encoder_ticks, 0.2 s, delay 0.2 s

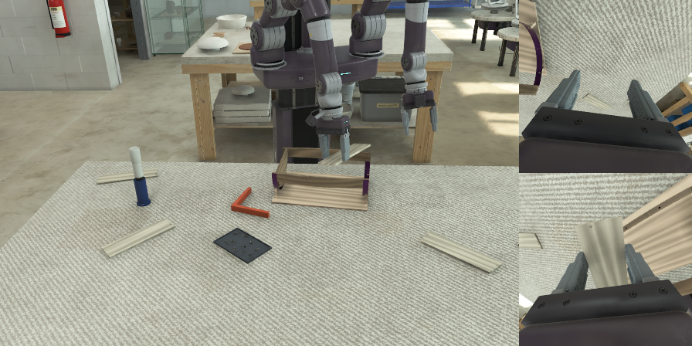R joints -14 41 21 100 3 7 -117, 474 -85 183, 19 5 -98, -77 -61 -19, 61. L joints 7 28 27 119 1 -14 -27, 416 233 204, 32 4 -95, 31 94 14, 78. Torso joints 820. Base. Camera 1742 -591 841, -87 18 -46, 23 97 -4
1891,2512,2286,3180,2079,2130,718,61,2127,2372,2359,3406,2056,1886,1741,78,820,0,0,2048

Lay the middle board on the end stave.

1894,2619,2244,3052,2057,2313,480,51,2168,2466,2273,3315,2027,2124,1885,78,820,0,0,2048
